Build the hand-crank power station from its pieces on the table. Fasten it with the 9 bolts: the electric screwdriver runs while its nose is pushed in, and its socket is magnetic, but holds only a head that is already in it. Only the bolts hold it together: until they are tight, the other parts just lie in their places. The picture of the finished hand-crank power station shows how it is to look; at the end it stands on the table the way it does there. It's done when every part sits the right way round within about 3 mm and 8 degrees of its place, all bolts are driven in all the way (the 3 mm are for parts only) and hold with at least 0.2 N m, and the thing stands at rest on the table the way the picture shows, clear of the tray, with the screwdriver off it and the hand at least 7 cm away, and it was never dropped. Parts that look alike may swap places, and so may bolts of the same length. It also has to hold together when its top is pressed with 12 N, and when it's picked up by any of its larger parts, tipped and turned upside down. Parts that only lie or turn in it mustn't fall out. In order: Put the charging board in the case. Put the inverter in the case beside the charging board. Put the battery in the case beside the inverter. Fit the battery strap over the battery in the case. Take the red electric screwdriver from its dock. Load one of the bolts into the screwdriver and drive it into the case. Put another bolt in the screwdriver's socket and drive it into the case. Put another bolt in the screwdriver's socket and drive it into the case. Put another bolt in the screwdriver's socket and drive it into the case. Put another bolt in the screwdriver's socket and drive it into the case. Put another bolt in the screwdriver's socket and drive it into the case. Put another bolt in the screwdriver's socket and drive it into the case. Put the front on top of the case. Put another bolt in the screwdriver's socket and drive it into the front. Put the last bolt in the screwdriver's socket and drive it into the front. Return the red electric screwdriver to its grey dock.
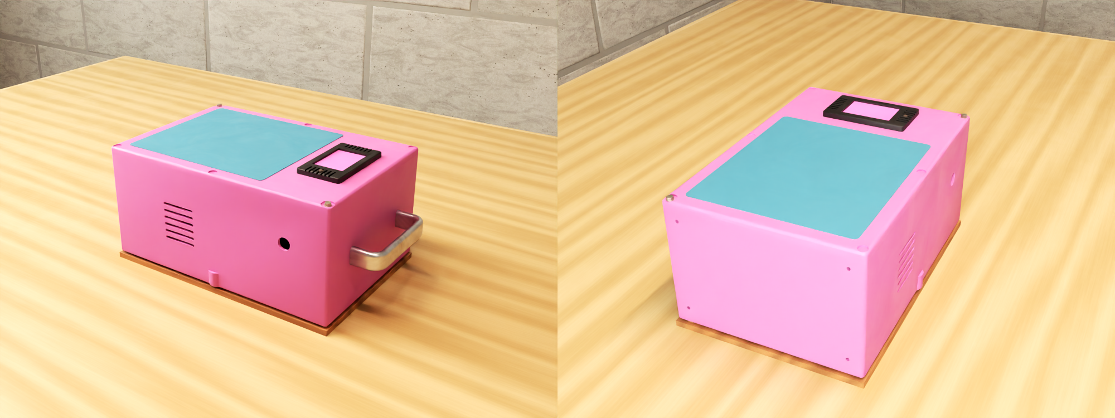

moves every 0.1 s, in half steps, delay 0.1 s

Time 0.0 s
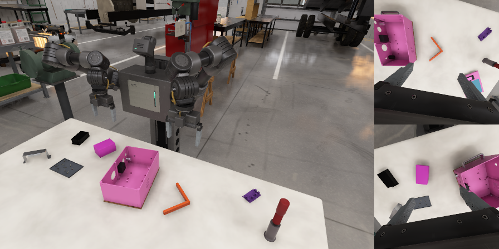C532 R402639486500600500592500460110e345567511 L503619415500600500591500458110e539546468

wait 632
R500498500 L500498500
R500490500 L500490500e500490500
R500474500e500474500 L500474500e500474500
R499458502e500458500 L499458502e500458500
R499452502e500452500 L499450502e502450499
R499454502e501454498 L499454502e502452499
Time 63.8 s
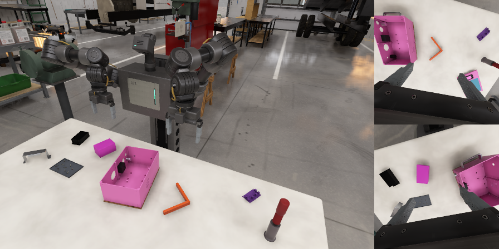C532 R402634486500600500592500460110e345562511 L503614415500600500591500458110e539541469

R500464500 L500464500e502462499
R501482498 L501482498
hold
L500500500
hold
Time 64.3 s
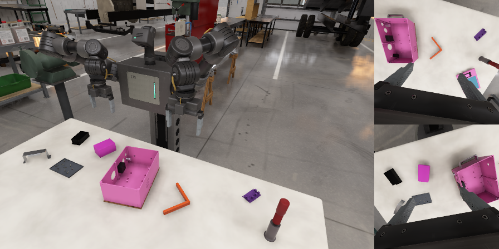C532 R402627486500600500592500460110e345555511 L503607415500600500591500458110e539534468

R499498502
hold
hold
hold
hold
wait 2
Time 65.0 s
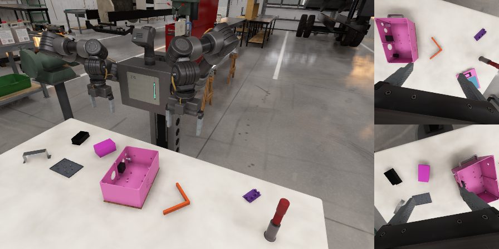C532 R402626486500600500592500460110e345555511 L503607415500600500591500458110e539534468

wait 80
B500500502
R505500497500498500500 L508500502500498500500 B500500511
R515500492500494500500 L526500509500494500500 B500500526
R530500481500490500500 L555500518500490500500 B500500543
R543498479500488500500 L574500527499488502500 B500500556
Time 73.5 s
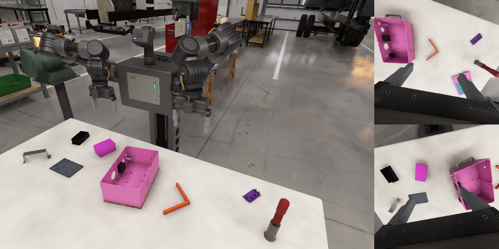C532 R407627482501600500595499467110e348555506 L514606419500600500594500466110e544534472

R545498481499488502500 L571502530499488502500 B500500563
R532498488499490502500 L549500526500490500500 B500500564
R514500496 L520498516 B500500560
R494500500 L495496503 B500500552
R481500503499504498500 L475498487501504498500 B500500538
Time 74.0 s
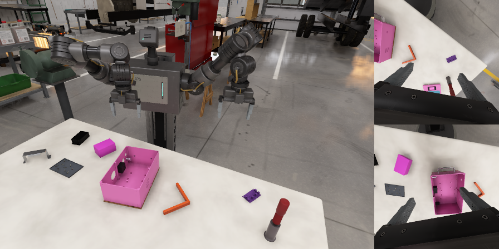C532 R437626471500600500600500498110e373554480 L558607444499600500600501496110e572536503

R467500505501510498500 L459498468501508498500 B500500522
R456502509500512500500 L446500456500512500500
R454502508500512500500 L440498454500514500500
R464500509500510500500 L451498466500510500500
R481498507500506500500 L474500482500506500500
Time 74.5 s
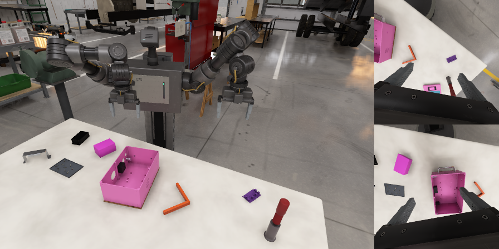C532 R433627471500600500600500495110e372555475 L553606441500600500600500493110e569534504

R495498505 L493502494
L502500499
hold
hold
hold
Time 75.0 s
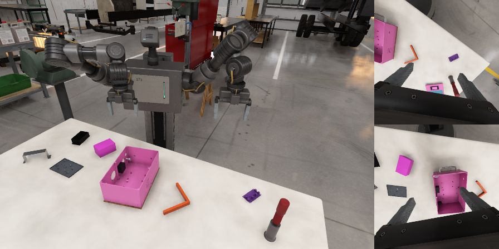C532 R431626472500600500600500493110e370555476 L551607439500600500600500491110e567534501

hold
hold
hold
hold
hold
hold
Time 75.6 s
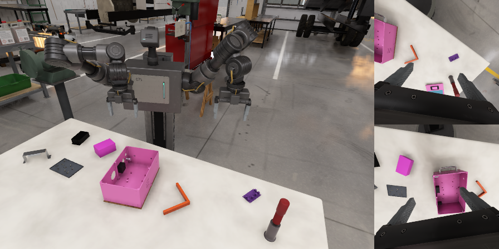C532 R431626472500600500600500493110e370555476 L551607439500600500600500491110e567534501

hold
hold
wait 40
L505498504
L512498508499500502500
L519498514499500504500
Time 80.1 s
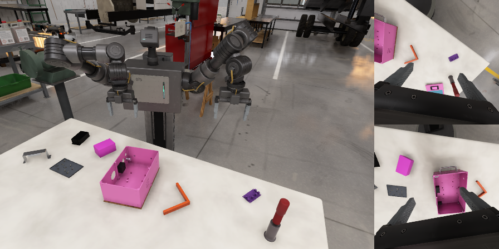C532 R431626472500600500600500493110e370555476 L551606440500600500600500491110e567534502

L526498518498500506500e520500526
L533498522498500506500
L536500527498502508500
L538502534497502510500e536506543
L543506539499502510500
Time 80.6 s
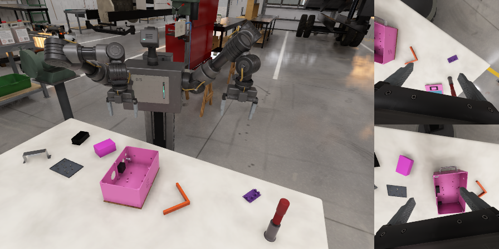C532 R431626472500600500600500493110e370555476 L559606445494600498599506491110e573535509

L544510543499504512500e543512554
L541514545498506516500
L538520548495506517500e551526562
L535528551497508520500
L529534554495510524500e553540563
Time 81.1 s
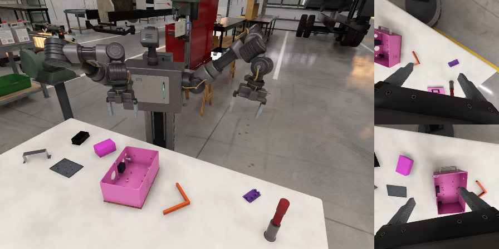C532 R431627472500600500600500493110e370555476 L570610457480598496597519486110e585539523

L521540552493512525500
L512546547491514526500e556560559
L503552542491516526500
L494554536490516528500e550574545
L482556528488518528500
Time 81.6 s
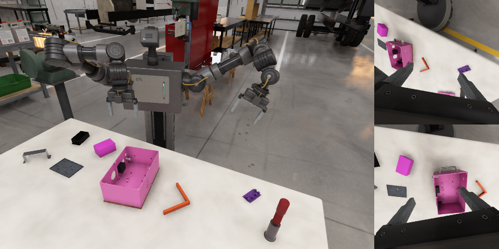C532 R431626472500600500600500493110e370555476 L574622469457590493587540472110e600554539

L472556519486520527500
L462558508485522525500e542600512
L452556501483522524500e537604500
L440550494481524524500e531602486
L427544488480530521500e523598469
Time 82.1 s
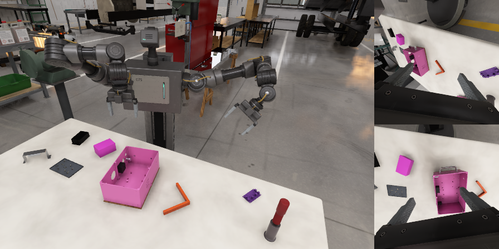C532 R431626472500600500600500493110e370555476 L564636472435576491569553450110e612579544

L416540483478534519500e515594454
L405532482478536519500
L399520482477538516500
L394514485475540514500e494566417
L391508488475542509500e484554408
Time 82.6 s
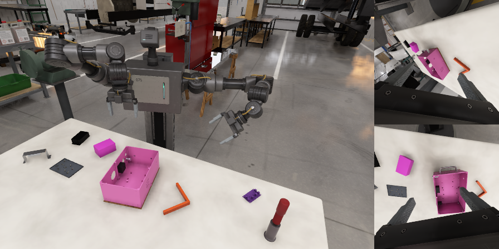C532 R431626472500600500600500493110e370555476 L541645468422563501539549422110e615602532

Re500502500 L390500492473546507500e477534404
L395494496472546505500e471514403
L391486505468552502500e463498394
L398482509468550497500e458478397
L415490514471546492500e455470407
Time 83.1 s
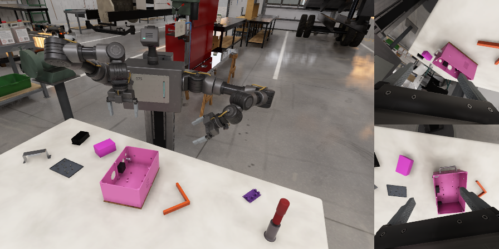C532 R431627472500600500600500493110e370555476 L514645467423562519499528404110e609609506

L425488516472544490500e449454413
L436492520470544488500e447444423
Re499494496 L449494519470542488500e447434431
L460496518471540484500e446426441
L469498516472538482500e443418451
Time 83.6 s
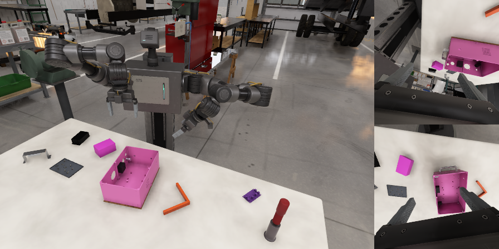C532 R431626472500600500600500493110e370556476 L497642472440575528462505407110e595598484

L479502515472534480500e444418464
L489498511475532478500e443414474
L498500508475530478500e445416482
L505500504477528477500e446416491
L512498501477524477500e449418498
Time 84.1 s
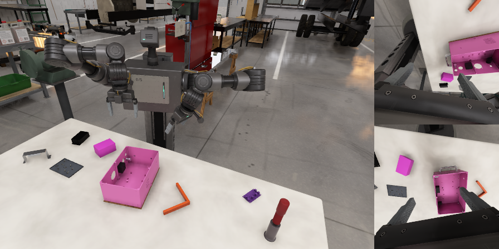C532 R431626472500600500600500493110e370555476 L493643475464590523436494423110e581576475

L515498498479520478500e451426505
L518496497481518478500e454430510
L520496495483516481500e456436515
L521494493484514481500e462442516
L521494493486512484500e464450517
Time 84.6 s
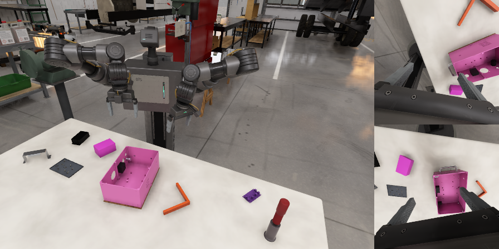C532 R431626472500600500600500493110e370555476 L498642474485598511423495437110e568557477

L519492493488510484500e470456519
L516492494491508487500e473462515
L514494496493506490500
L512494495494504492500e485478510
L509496496495502495500
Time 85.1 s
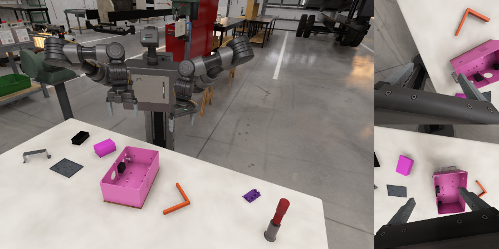C532 R431626472500600500600500493110e370555476 L502641472497600502418499443110e561546481

L506498500
L502500501499500498500
hold
hold
hold
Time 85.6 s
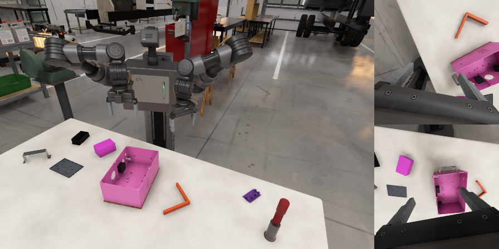C532 R431626472500600500600500493110e370555476 L503640472500600501417500444110e559544482

hold
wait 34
L505502497500498500460
L514508494500494500460
L530516483500486500460
L549528472500476500471e539526501
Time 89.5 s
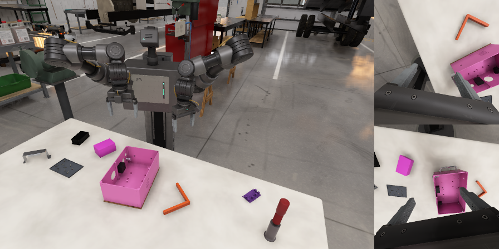C532 R431626472500600500600500493110e370555476 L505641471500600501419500441084e560545482

L564540464500468500500
L576552459500462500500
L582556459500458500500e572576495
L584552461500458500500
L581550462498460499500
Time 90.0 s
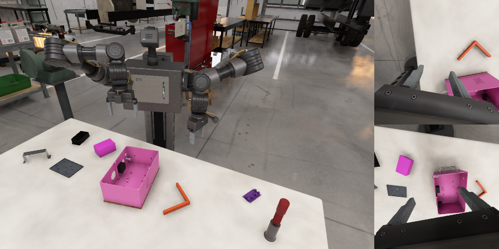C532 R431626472500600500600500493110e370555476 L523653461499600501442501419063e574557481

L578548459498458499500
L578548457499458498500
L581550454499456498500
L586552451498456499500
L588552452500456500500e538558513
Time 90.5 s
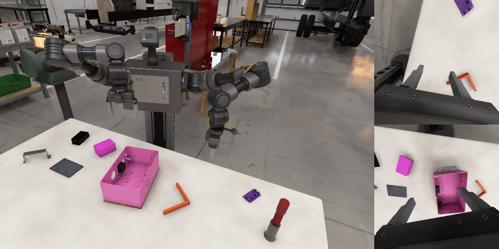C532 R431626472500600500600500493110e370555476 L544666450499600501477500403063e587572484

L590552454500456500500
L587552456498456499500
L585550455498456499500e517548505
L579548456499458498500
L579548456499458498500
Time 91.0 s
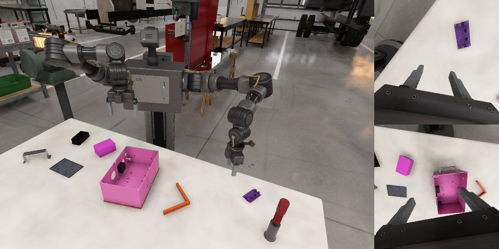C532 R431626472500600500600500493110e370555476 L567680438499600501516501401063e595586486

L577552455498456499500e503548490
L576552459498458499500
L571548462498462499500
L557536466498470499500
L542528474498476499500e492532485
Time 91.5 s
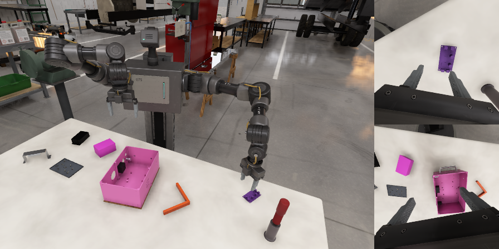C532 R431626472500600500600500493110e370555476 L586693428499600501550501413063e594597483

L528520481498484499500
L515514490
L505508495
hold
L501500498
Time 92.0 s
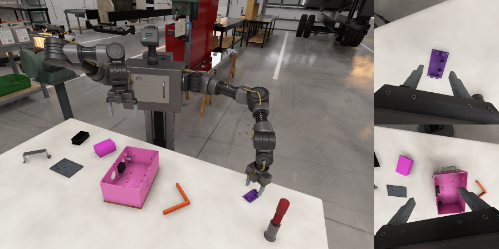C532 R431626472500600500600500493110e370555476 L592697425499600500558501418063e592602480

hold
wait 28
L500502500
L500506500
L502514501500498500500
L502522501
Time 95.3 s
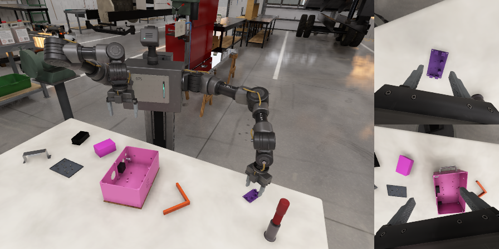C532 R431626472500600500600500493110e370555476 L592698425499600500558500418063e592602480

L502528501
L502530501
L502528501
L499522502
L498516499
